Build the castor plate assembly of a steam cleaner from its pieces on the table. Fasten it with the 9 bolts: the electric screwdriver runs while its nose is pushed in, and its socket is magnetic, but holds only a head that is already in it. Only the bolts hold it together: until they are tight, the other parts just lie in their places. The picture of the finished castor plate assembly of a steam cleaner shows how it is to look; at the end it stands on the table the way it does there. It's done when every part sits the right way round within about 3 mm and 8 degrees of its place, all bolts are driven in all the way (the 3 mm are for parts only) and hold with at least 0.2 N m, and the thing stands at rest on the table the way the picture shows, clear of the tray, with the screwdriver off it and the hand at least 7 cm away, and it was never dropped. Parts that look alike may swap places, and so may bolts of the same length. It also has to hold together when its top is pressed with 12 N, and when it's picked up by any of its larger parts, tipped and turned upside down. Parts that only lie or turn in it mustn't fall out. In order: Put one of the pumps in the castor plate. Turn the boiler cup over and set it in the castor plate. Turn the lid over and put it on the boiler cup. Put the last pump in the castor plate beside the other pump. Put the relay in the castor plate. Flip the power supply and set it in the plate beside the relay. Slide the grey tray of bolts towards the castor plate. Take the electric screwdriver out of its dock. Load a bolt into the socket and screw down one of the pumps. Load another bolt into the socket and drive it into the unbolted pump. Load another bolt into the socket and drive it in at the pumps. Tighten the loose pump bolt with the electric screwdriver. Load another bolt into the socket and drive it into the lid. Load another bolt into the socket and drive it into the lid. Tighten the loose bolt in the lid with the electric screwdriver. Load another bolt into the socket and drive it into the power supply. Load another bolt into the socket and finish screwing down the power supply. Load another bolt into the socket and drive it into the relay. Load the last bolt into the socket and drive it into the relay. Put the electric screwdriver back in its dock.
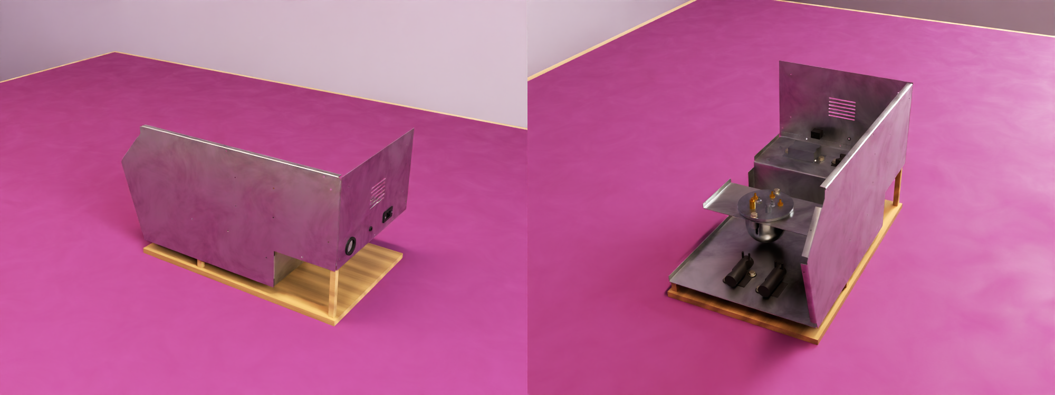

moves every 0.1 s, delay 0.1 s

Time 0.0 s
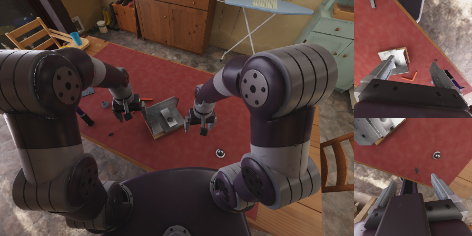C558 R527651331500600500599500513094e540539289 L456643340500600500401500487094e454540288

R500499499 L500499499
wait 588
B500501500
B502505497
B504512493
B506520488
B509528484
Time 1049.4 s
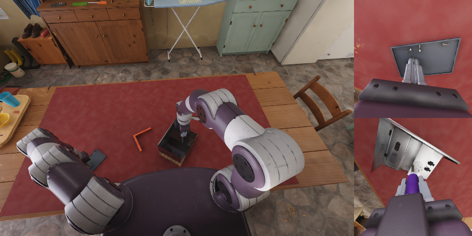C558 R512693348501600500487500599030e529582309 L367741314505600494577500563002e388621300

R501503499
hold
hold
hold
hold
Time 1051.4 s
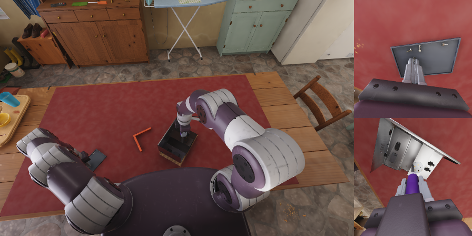C558 R512694348500600500486500599030e529582309 L367741314505600494578500563002e388621300

hold
hold
hold
hold
R501501500
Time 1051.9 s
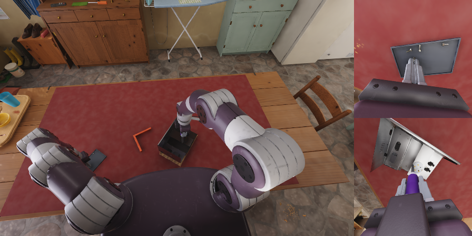C558 R512694348500600500486500599030e529582309 L367741314505600494577500563002e388621300

hold
hold
hold
hold
R500502500
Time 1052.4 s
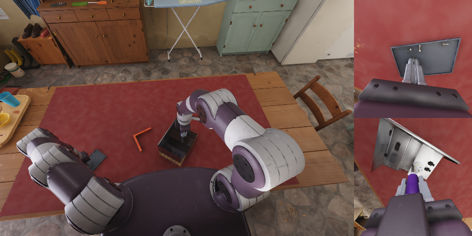C558 R512693348500600500487500599030e529582309 L367741314505600494577500563002e388621300

hold
R501502499
hold
hold
hold
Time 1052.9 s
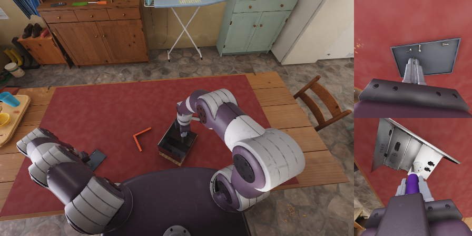C558 R512694348500600500487500599030e529582309 L367741314505600494577500563002e388621300

R501503499
hold
R501503499
hold
R501503499
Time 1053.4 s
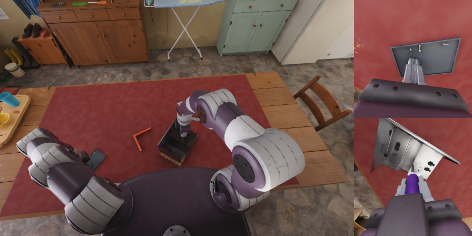C558 R512694348500600500487500599030e529582309 L367741314505600494578500563002e388621300

hold
hold
hold
R501503499
hold
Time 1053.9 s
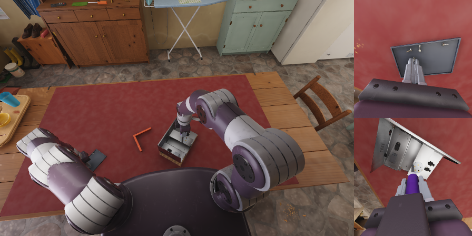C558 R512694348500600500487500599030e529582309 L367741314505600494578500563002e388621300

hold
hold
hold
hold
hold
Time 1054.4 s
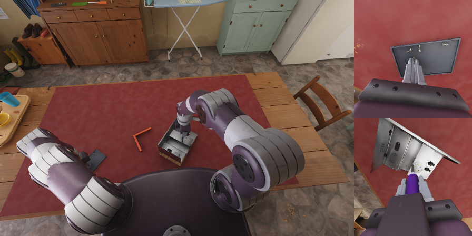C558 R512694348500600500487500599030e529582309 L367741314505600494578500563002e388621300

hold
hold
hold
hold
hold
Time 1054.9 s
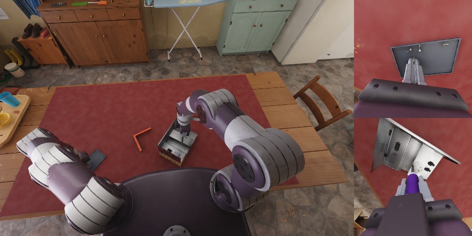C558 R512694348500600500487500599030e529582309 L367741314505600494578500563002e388621300

hold
hold
hold
hold
hold
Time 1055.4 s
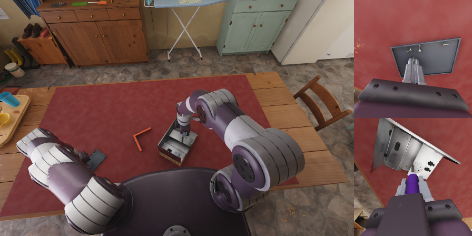C558 R512694348500600500487500599030e529582309 L367741314505600494578500563002e388621300

hold
hold
hold
hold
hold
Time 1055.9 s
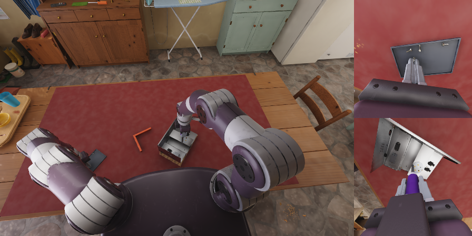C558 R512694348500600500487500599030e529582309 L367741314505600494578500563002e388621300

hold
R501501499
R501497499500499500500
R501496499500498500500
R501497499
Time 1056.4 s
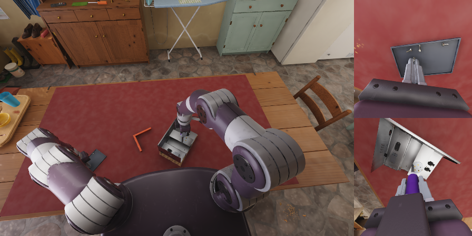C558 R512693348500600500486500599030e529581309 L367741313505600494577500563002e388621300

R501497499500499501500
R501497499500499501500
R501497499500499500500
R501497499500499500500
hold
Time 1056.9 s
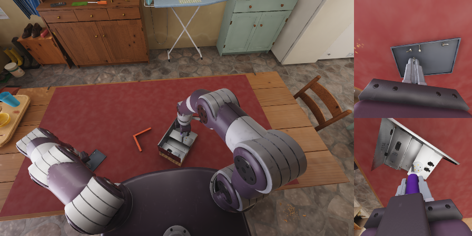C558 R513693348500600500484500599030e530581308 L367741313505600494577500563002e388621300

hold
hold
hold
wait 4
R501499499500499500500
hold
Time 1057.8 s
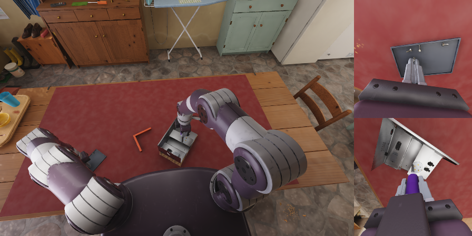C558 R513692348500600500483500599030e530581308 L367741313505600494577500563002e388621300

R501498499500499500500
R501498500500499500500
hold
R501499500500499500500
hold
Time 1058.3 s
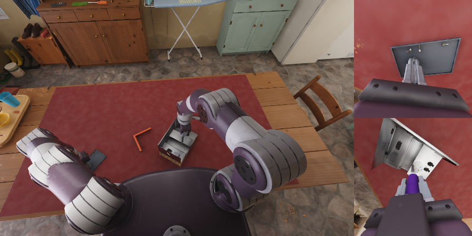C558 R513692348500600500482500598030e530581308 L367741313505600494577500563002e388621300

R501499499501499500500
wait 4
R501499499500500500500
hold
hold
hold
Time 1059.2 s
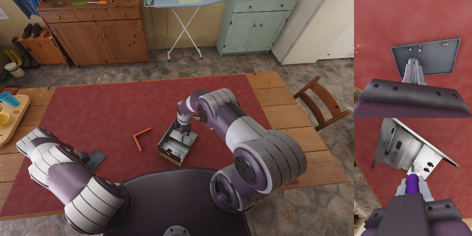C558 R513692348500600501481500598030e530581308 L367741313505600494577500563002e388621300

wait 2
R501498500
R501498500500501500500
hold
R500498499500502500500
hold
R501498498
R502499499500501501500
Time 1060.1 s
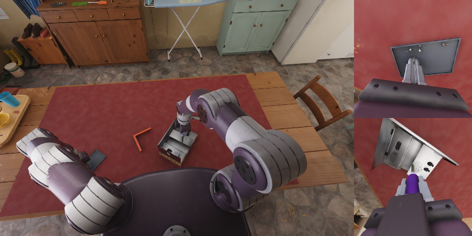C558 R512692348500600500483500599030e529581308 L367741313505600494577500563002e388621300

R502499499500502501500
R501499500500502500500
hold
R500499499500501500500
hold
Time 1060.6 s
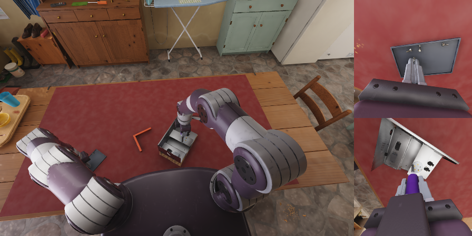C558 R513692348500600500485500599030e530581308 L367741313505600494577500563002e388621300

R501498499
hold
hold
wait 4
R501496499
R501494499
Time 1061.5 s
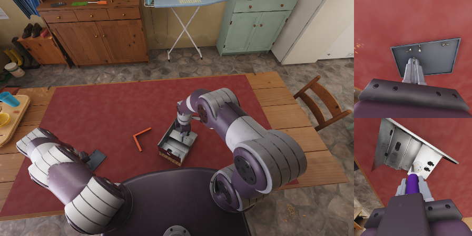C558 R513692348500600500486500599030e530580308 L367741313505600494577500563002e388621300

R501491500
R502489502
R505491507
R508494512500501500500
R511497518
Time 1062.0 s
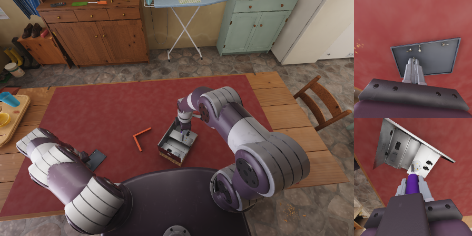C558 R514688350500600500486500599030e531579309 L367741313505600494577500563002e388621300

R512498521501501499500
R510499518
R507499513
R504499505
R502498501
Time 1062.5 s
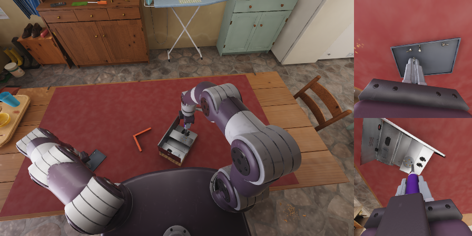C558 R518688359501600501487500599030e532581313 L367741313505600494577500563002e388621299

hold
R501499499
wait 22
R501499499
R501500499
R501501498
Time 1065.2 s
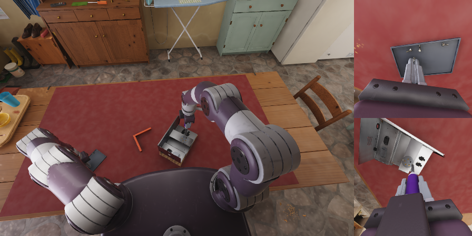C558 R518688359501600501487499599030e532581313 L367741313505600494577500563002e388621299

R501502498
R501503497
R501503498
R501503498
R501502499
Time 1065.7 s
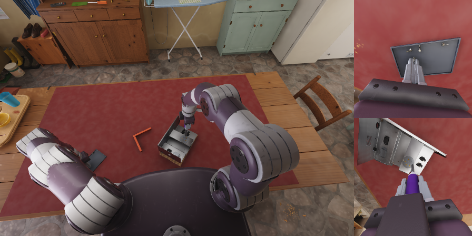C558 R518691358501600501487499599030e532582313 L367741313505600494577500563002e388621299

hold
R501500500
hold
R501500499
R501499498
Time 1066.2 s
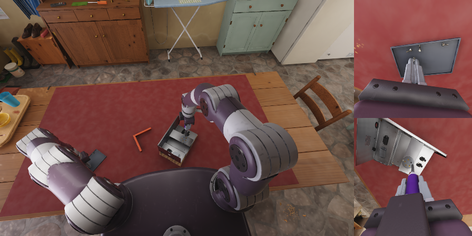C558 R518691358501600501487499599030e532583314 L367741313505600494577500563002e388621299

R502499498
hold
R502499500
hold
R501498501
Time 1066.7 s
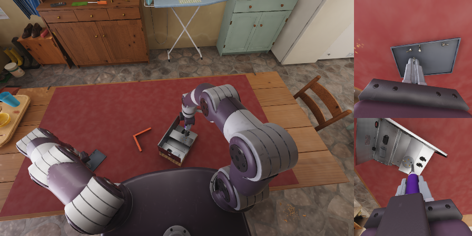C558 R519692358501600501487499599030e532583314 L367741313505600494577500563002e388621299

R500498500
R499499499
hold
R500499498
R501499497
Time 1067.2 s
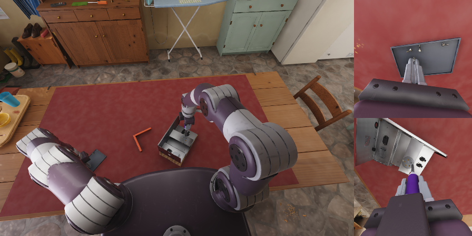C558 R518692358501600501487499599030e532583314 L367741313505600494577500563002e388621299

R503499497
R504499499
hold
R502499501
R501500501
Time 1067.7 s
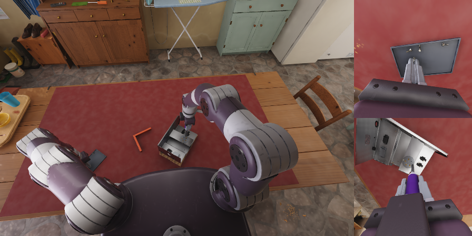C558 R519692358501600501487499599030e532583314 L367741313505600494577500563002e388621300

hold
R500500499
R499500498
R499500497
hold
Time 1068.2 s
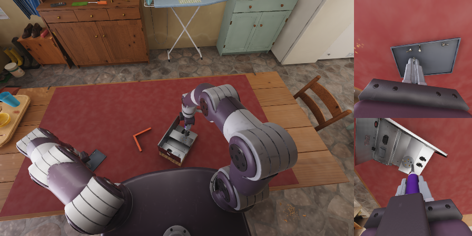C558 R518692358501600501487499599030e532583314 L367741313505600494577500563002e388621300

R502500498
R502502499
R502504500
R501505500
hold
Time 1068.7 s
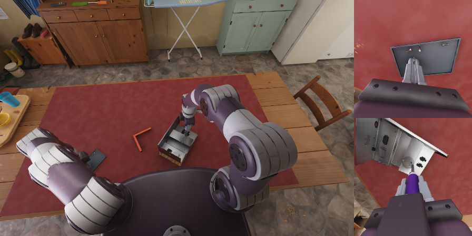C558 R519693358501600501487499599030e532583315 L367741313505600495578500563002e388621300

R502503499
hold
hold
hold
hold
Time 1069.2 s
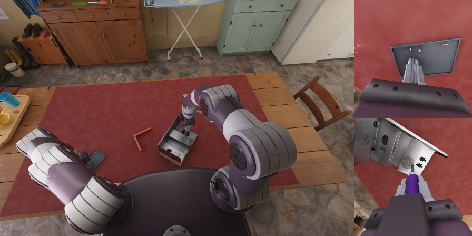C558 R519693358500600501487499599030e532583315 L367741313505600494577500563002e388621300

hold
R502502499
hold
R501503499
hold
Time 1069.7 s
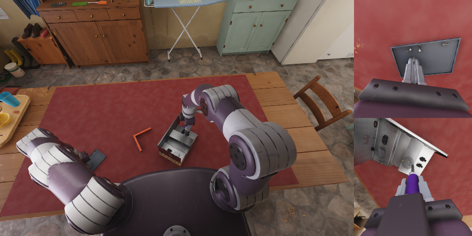C558 R519693359500600501487499599030e532584315 L367741313505600494577500563002e388621300

hold
R502502499
hold
hold
hold
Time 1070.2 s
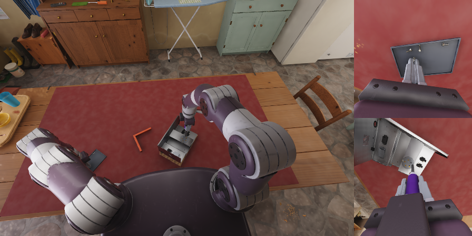C558 R519693359500600501487499599030e532584315 L367741313505600494577500563002e388621300

hold
R501503499
hold
hold
R501503499
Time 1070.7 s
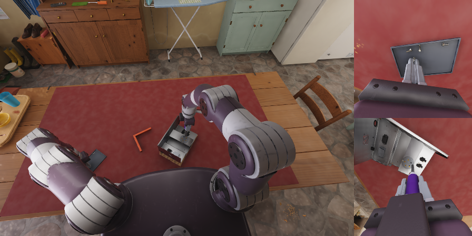C558 R518694359501600501487499599030e532584315 L367741313505600494577500563002e388621300

hold
hold
hold
hold
hold
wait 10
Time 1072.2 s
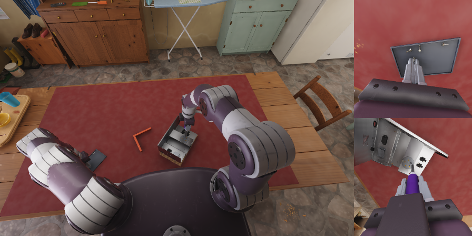C558 R518694359501600501487499599030e532584315 L367741313505600494577500563002e388621300

hold
hold
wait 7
R501501499
R501497499500499500500
R502495499
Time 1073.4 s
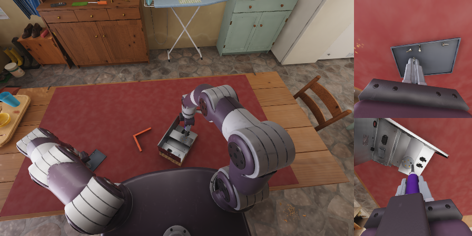C558 R518693359501600501487499599030e532584315 L367741313505600494577500563002e388621300

R501496498500498500500
R501496499
R501496499499498500500
hold
hold
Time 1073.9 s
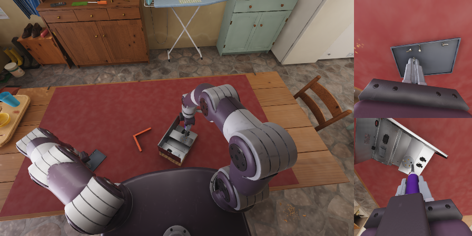C558 R519692358501600500484500599030e532583314 L367741313505600494577500563002e388621299

hold
R501499499
hold
hold
hold
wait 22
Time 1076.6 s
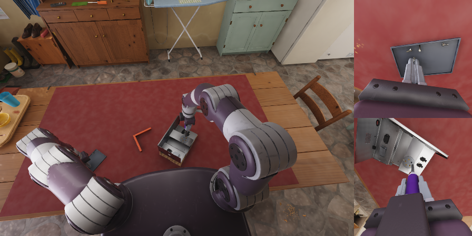C558 R519692358501600500484500599030e532583314 L367741313505600494577500563002e388621299

hold
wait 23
R501498499 L501498499500501500500
R501495500 L501494499
R501490500 L502489500501504499500
R502484500 L506485502503510497500
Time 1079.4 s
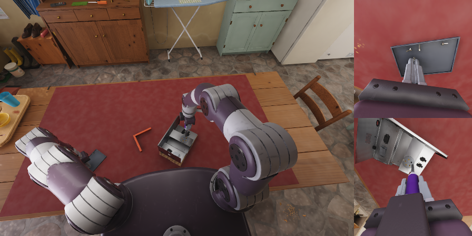C558 R519691358501600500484500599030e533582314 L367739313505600495579499561002e388618299

R502477500 L510482503504517494500
R501468500 L514480505506524492500
R500461499 L517480506508530490500
R500455498 L519482507510534490500
R499453497499501500500 L520484508512535490500
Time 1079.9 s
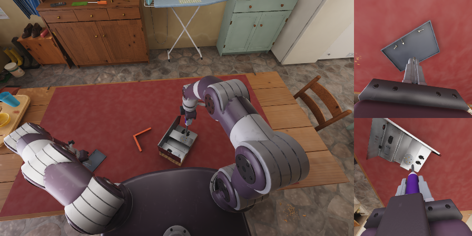C558 R519674358501600501484499599030e534571308 L374730316518598501596483520002e388610299

R495457496499504501500e501472492 L522484508514535490500
R490466496497509503500e498474499 L524484510515535490500
R483477495496515504500e495480506 L529486514515533492500
R478489495495520505500e493489509 L535489517516531493500
R474495495494524507500 L541490519517529494500
